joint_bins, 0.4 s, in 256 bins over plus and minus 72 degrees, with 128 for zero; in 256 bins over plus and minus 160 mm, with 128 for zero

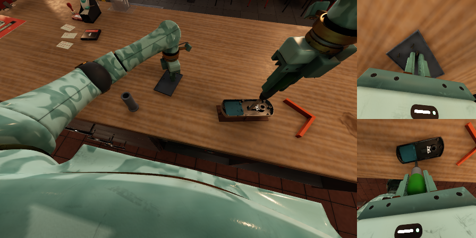R joints 108 48 -81 119 143 -124 -81, 444 -196 220, 0 0 -100, 28 -96 0, 35. L joints 72 19 -60 72 97 -119 -156, 596 144 15, 0 0 -100, -85 -52 0, 10. Torso joints 231. Base. Camera 172 13 482, 40 9 -91, 23 -97 0

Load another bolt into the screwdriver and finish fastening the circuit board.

128 128 128 128 128 128 128 58 128 128 128 128 128 128 128 0 128 128 128 128
